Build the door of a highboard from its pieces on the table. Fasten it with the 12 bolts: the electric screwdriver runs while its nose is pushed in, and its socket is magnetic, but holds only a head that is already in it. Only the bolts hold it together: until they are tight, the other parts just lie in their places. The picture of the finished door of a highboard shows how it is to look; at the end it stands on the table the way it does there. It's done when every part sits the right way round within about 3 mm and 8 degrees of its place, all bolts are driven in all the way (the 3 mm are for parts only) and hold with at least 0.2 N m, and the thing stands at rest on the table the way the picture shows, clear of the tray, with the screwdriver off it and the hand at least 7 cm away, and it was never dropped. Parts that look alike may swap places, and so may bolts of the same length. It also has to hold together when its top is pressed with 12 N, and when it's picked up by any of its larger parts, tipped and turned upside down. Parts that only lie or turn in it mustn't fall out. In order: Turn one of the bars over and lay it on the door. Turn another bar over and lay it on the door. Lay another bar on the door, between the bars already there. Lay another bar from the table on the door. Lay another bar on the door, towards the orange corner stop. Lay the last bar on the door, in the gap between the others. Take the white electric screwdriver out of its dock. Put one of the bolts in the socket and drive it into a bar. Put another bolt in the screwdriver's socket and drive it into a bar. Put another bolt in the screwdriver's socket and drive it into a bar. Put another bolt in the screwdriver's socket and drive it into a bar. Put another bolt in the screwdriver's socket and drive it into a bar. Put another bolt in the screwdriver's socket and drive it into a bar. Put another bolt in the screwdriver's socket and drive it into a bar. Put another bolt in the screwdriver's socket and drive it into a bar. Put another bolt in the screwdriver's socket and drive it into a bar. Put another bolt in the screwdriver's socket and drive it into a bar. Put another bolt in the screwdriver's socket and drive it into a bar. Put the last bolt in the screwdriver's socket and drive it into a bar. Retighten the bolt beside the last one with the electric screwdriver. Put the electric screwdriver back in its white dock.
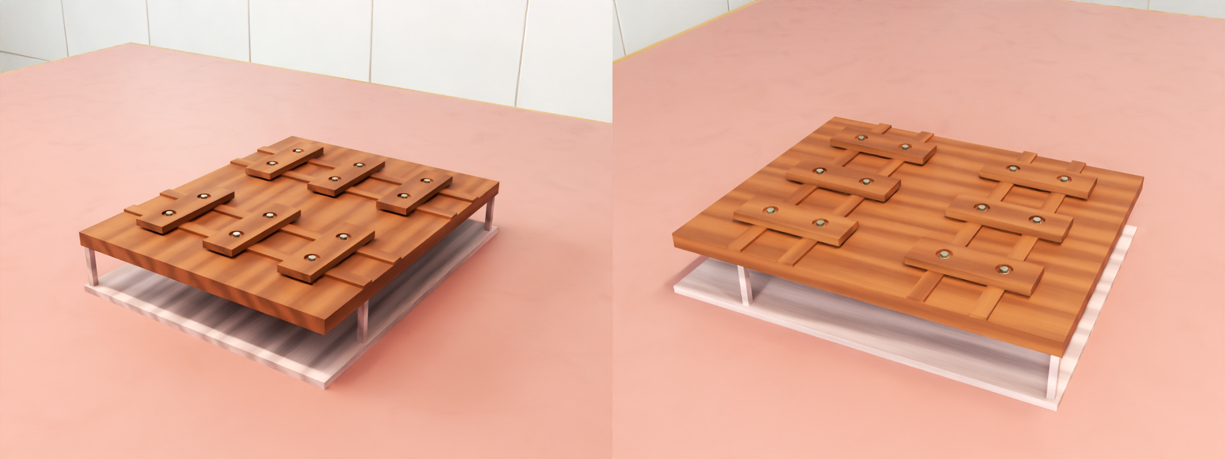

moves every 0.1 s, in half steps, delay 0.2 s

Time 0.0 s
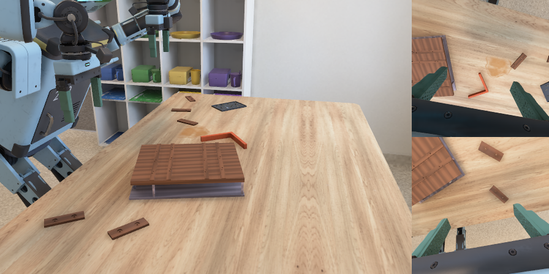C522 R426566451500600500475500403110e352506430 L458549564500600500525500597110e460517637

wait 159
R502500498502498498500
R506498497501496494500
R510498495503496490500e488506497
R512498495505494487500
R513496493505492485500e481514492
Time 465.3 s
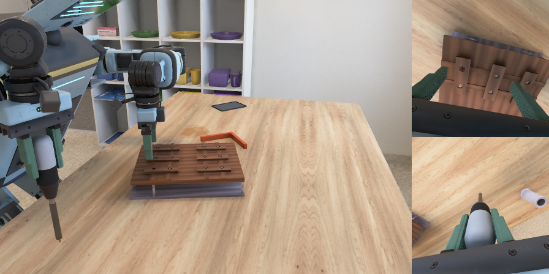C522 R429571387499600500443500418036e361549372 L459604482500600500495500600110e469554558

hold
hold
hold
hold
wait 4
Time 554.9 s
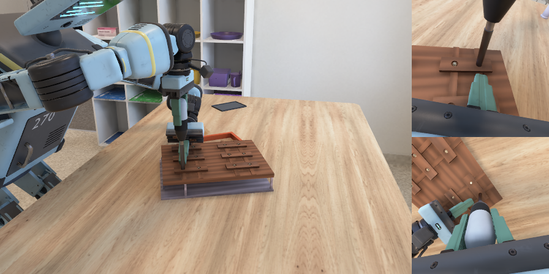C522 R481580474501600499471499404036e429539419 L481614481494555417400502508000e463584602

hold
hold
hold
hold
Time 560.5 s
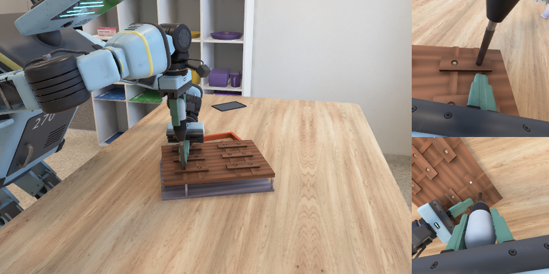C522 R480580473504600499471500404036e428539417 L481614481495555417400502508000e463584602

R492476501503500494500
R490476501
R492476501503500494500
hold
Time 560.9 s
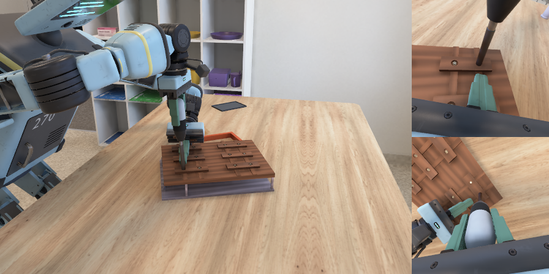C522 R480580473505600499471501404036e427539416 L481614481495555417400502508000e463584602

hold
hold
hold
hold
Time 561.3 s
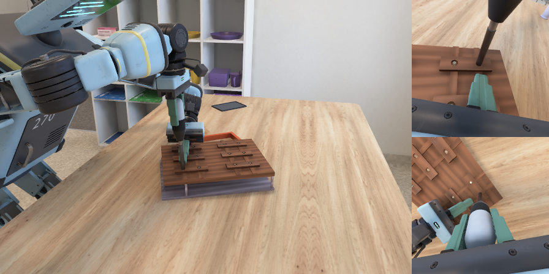C522 R480580473506600499471501404036e427539416 L481614481494555417400502508000e463584602

R496478502502498496500
R498478502502498498500
R500478502502500502500
R502476504502500502500
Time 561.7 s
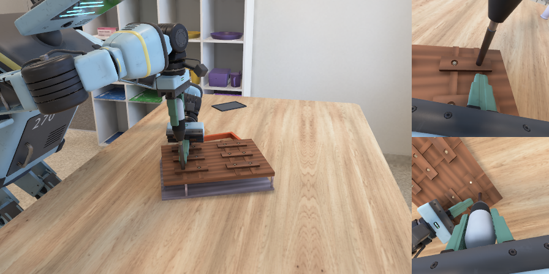C522 R480580473506600499472501404036e427539416 L481614481495555417400502508000e463584602

R502476504502498504500
R504476504502498504500
R504476504502500504500
hold
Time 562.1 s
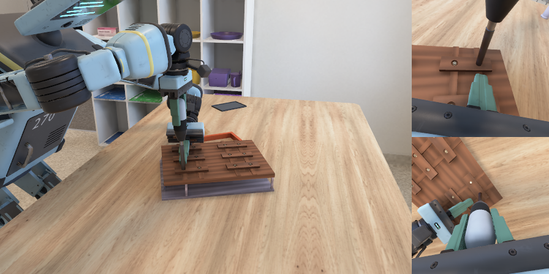C522 R481580473502600499472500404036e428539418 L481614481495555417400502508000e463584601

R500476504502500502500
hold
hold
hold
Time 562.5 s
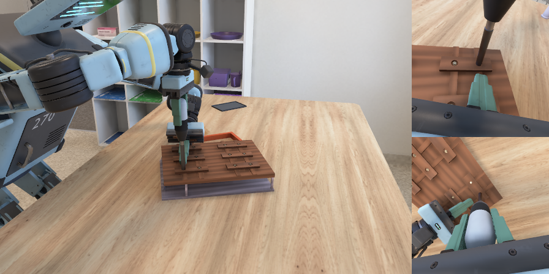C522 R481580473501600499471499404036e429539419 L481614481495555417400503508000e463584602

hold
hold
hold
hold
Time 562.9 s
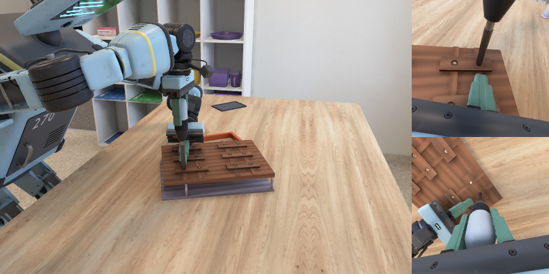C522 R481580473501600499471499404036e429539419 L481614481495555417400503508000e463584602

hold
hold
hold
hold
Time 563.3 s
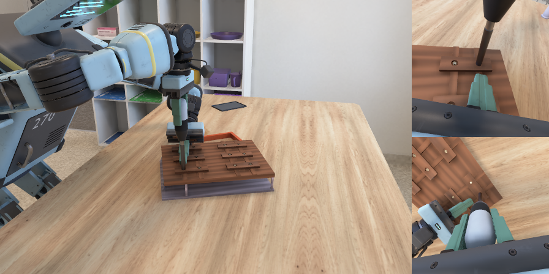C522 R481580473501600499471499404036e429539419 L481614481495555417400503508000e463584602

hold
hold
hold
hold
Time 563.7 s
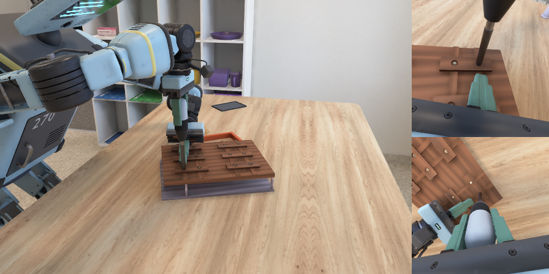C522 R481580473501600499471499404036e429539419 L481614481495555417400503508000e463584602

hold
hold
hold
hold
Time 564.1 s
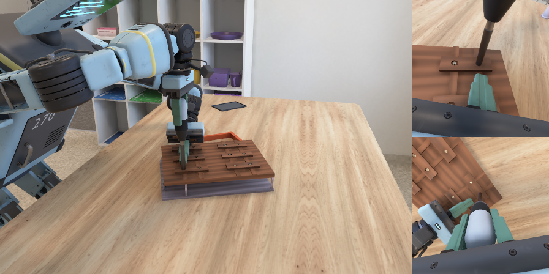C522 R481580473501600499471499404036e429539419 L481614481495555417400503508000e463584602

hold
hold
hold
hold
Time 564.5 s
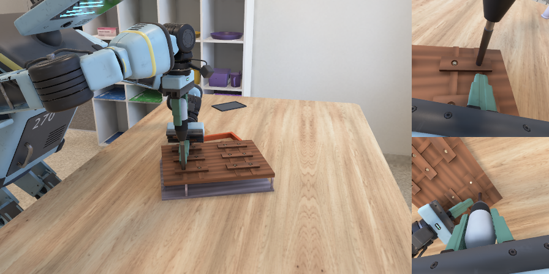C522 R481580473501600499471499404036e429539419 L481614481495555417400503508000e463584602

hold
hold
hold
hold
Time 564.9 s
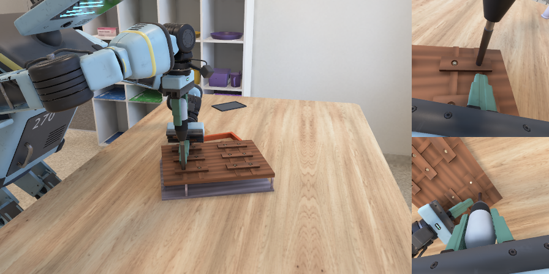C522 R481580473501600499471499404036e429539419 L481614481495555417400503508000e463584602

hold
hold
hold
hold
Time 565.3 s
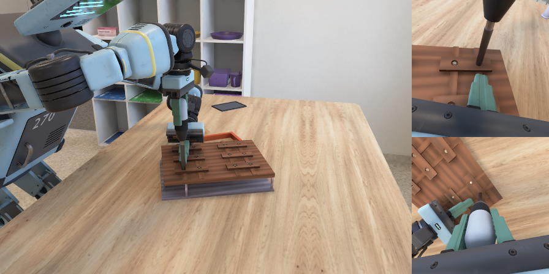C522 R481580473501600499471499404036e429539419 L481614481495555417400503508000e463584602

hold
hold
hold
hold
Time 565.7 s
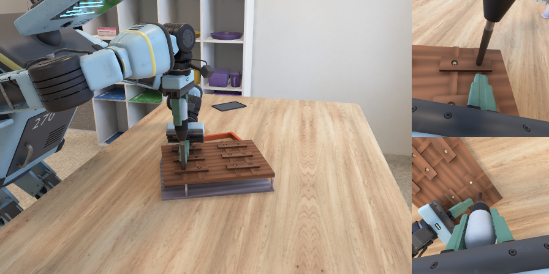C522 R481580473501600499471499404036e429539419 L481614481495555417400502508000e463584602

hold
hold
hold
hold
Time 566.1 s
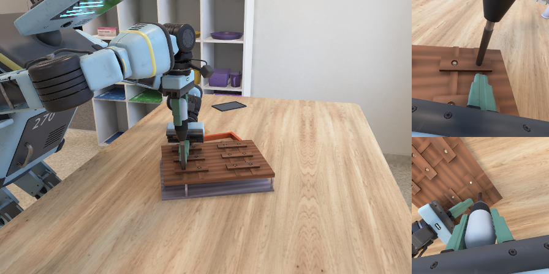C522 R481580473501600499471499404036e429539419 L481614481495555417400503508000e463584602

hold
hold
hold
hold
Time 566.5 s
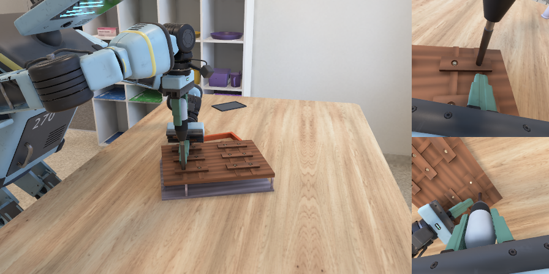C522 R481580473501600499471499404036e429539419 L481614481495555417400503508000e463584602

hold
hold
hold
hold
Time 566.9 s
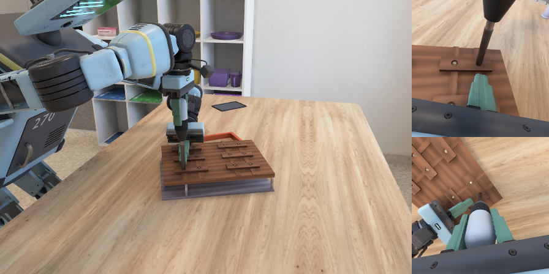C522 R481580473501600499471499404036e429539419 L481614481495555417400502508000e463584602

hold
hold
hold
R500478502
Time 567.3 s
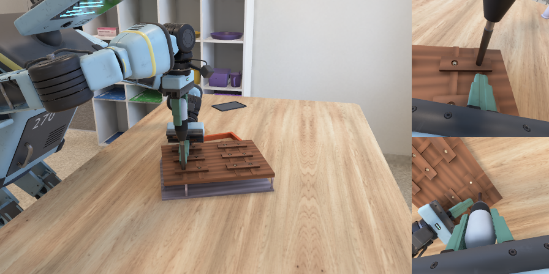C522 R481580473501600499471499404036e429539419 L481614481495555417400502508000e463584602

R500482502 L495552507
R500488502 L495548507
R500492502 L495544507
R500496502 L495540507
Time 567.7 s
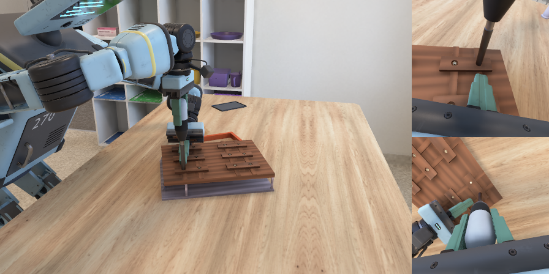C522 R481580473501600499472499404036e429540419 L481614481495556417400502508000e463584601

R500498502 L494534505
R500500502 L494528505
L496522504
L496518504
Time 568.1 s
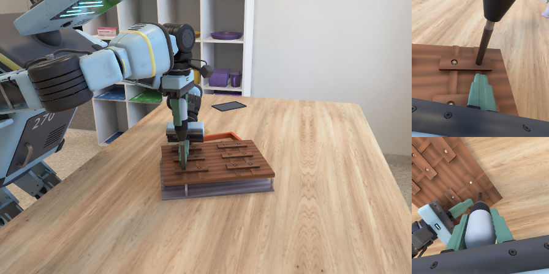C522 R481580473501600499472499404036e429540419 L481614482495557418400502508000e463583601

hold
hold
hold
hold
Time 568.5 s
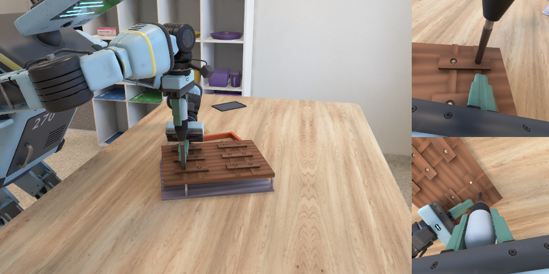C522 R481580473501600499472499404036e429540419 L480614482494559419400501508000e463582601

hold
hold
hold
hold
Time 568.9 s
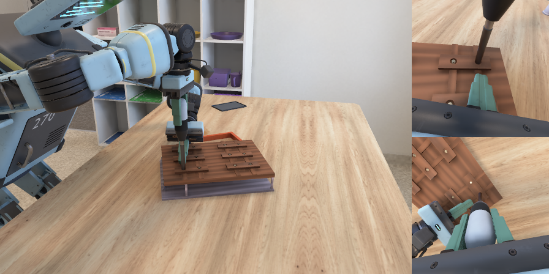C522 R481580473501600499472499404036e429540419 L480614482494559419400501508000e463582601

hold
hold
hold
hold
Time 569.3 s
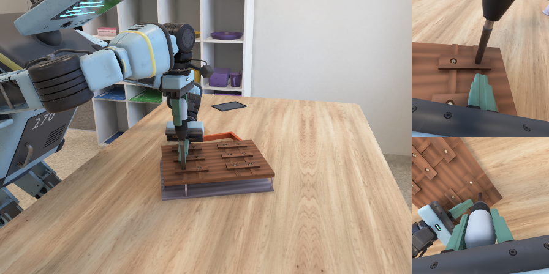C522 R481580473501600499472499404036e429540419 L480614482494559419400501508000e463582601

hold
hold
hold
hold
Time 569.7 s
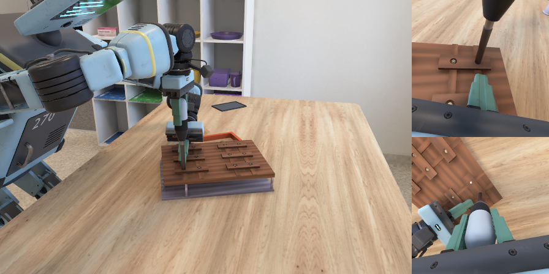C522 R481580473501600499472499404036e429540419 L480614482494559419400501508000e463582601

hold
hold
hold
hold
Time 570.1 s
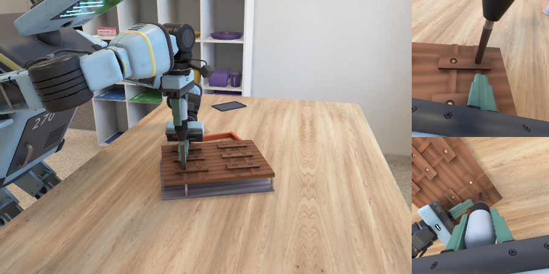C522 R481580473501600499472499404036e429540419 L480614482494559419400501508000e463582601

hold
hold
hold
hold
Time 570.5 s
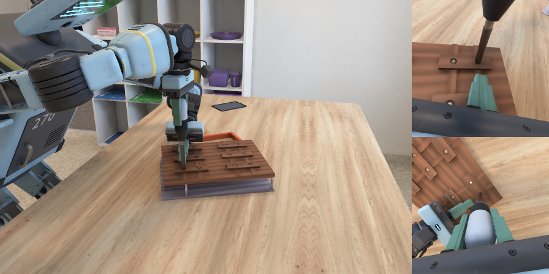C522 R481580473501600499472499404036e429540419 L480614482494559419400501508000e463582601

hold
hold
hold
hold
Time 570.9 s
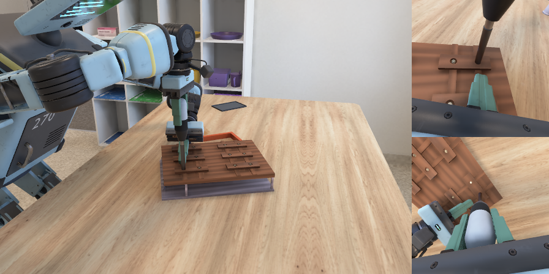C522 R481580473501600499472499404036e429540419 L480614482494559419400501508000e463582601

hold
hold
hold
hold
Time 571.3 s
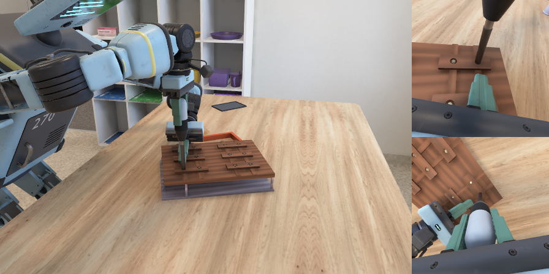C522 R481580473501600499472499404036e429540419 L480614482494559419400501508000e463582601

hold
hold
hold
hold
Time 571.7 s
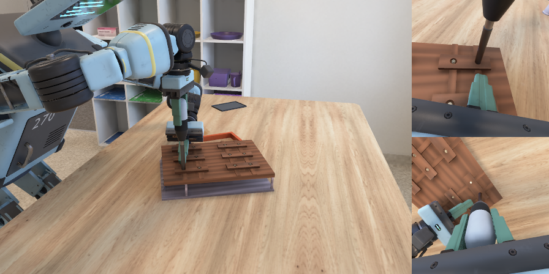C522 R481580473501600499472499404036e429540419 L480614482494559419400501508000e463582601

hold
hold
hold
hold
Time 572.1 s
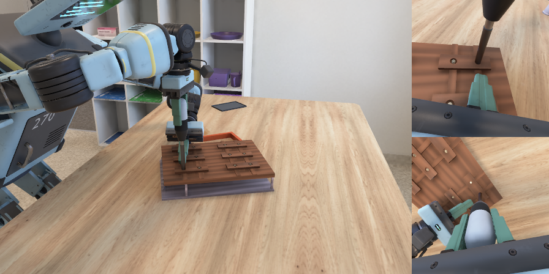C522 R481580473501600499472499404036e429540419 L480614482494559419400501508000e463582601

hold
hold
hold
hold
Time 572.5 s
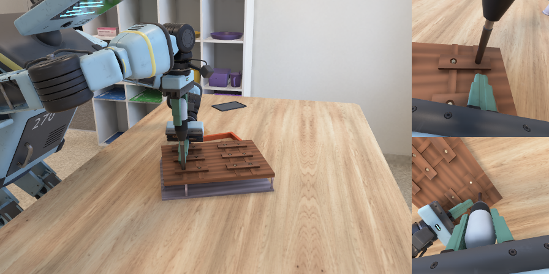C522 R481580473501600499472499404036e429540419 L480614482494559419400501508000e463582601

hold
hold
hold
hold
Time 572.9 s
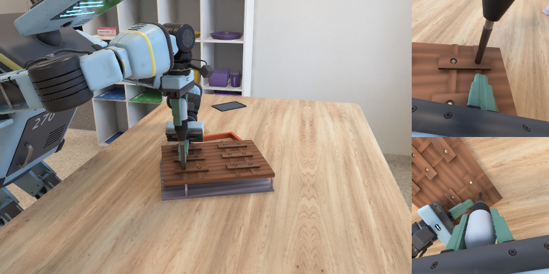C522 R481580473501600499472499404036e429540419 L480614482494559419400501508000e463582601

hold
hold
hold
hold
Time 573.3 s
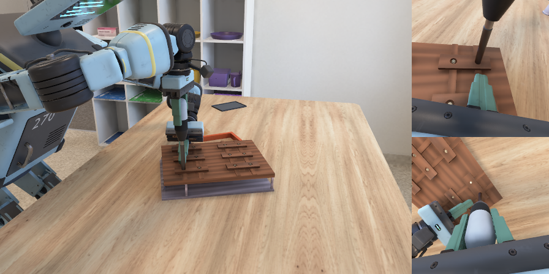C522 R481580473501600499472499404036e429540419 L480614482494559419400501508000e463582601

hold
hold
hold
hold
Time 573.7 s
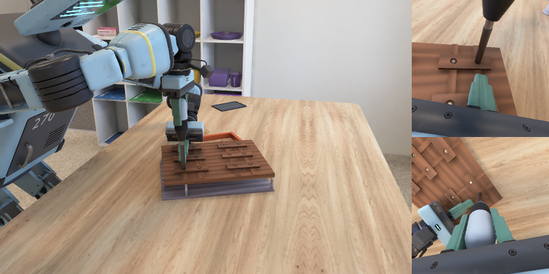C522 R481580473501600499472499404036e429540419 L480614482494559419400501508000e463582601

hold
hold
L498516502
L498508502
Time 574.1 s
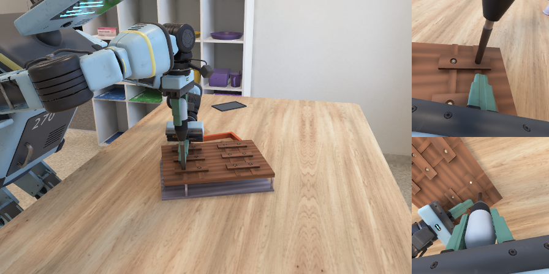C522 R481580473501600499472499404036e429540419 L480614482494559419400501508000e463582601

L498498504
L501488506
L503476506
L503472506
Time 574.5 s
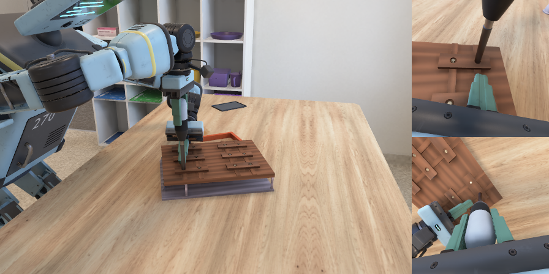C522 R481580473501600499472499404036e429540419 L480614483494560420400501508000e464581601

L502472504
L502476502500506500500
L504480500500512502526
L509486493500528504500
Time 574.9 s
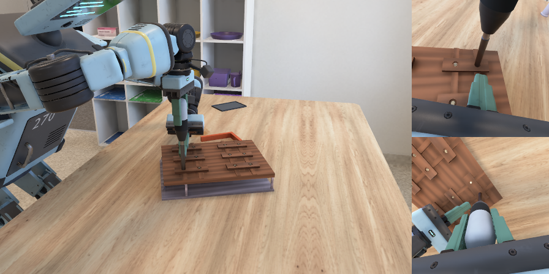C522 R481580473501600499472499404036e429540419 L481608483493560420400501509000e464579602

L513492485497544506500
L514494480491552509500
L516494480487554509500
L512494483481550510500
